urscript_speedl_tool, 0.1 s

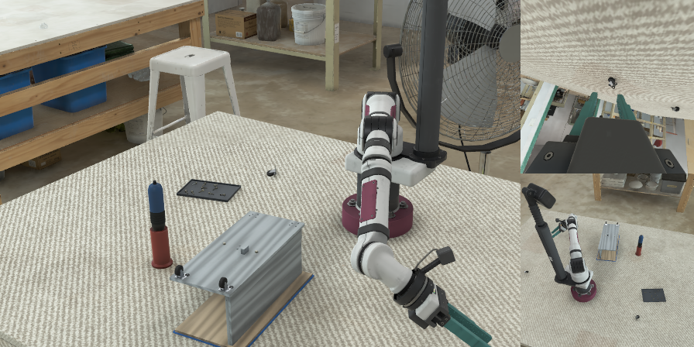R 356 813 1082, 78 60 -19, 14 13 98, 37. Camera 887, -1 41 91, 100 3 0

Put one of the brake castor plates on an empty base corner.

speedl(in_tool([-0.049, 0.016, 0.152, 0.01, -0.27, 0.38]), a=5)
rq_move(138)
